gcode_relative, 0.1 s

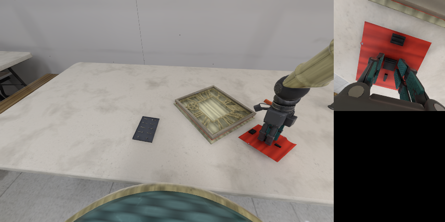R 487 -401 802, -19 -13 -97, 59 -81 -1, 38. Base. Head 6 44. Camera 132 8 1263, 71 8 -70, 11 -99 0

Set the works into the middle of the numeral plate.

G4 P0
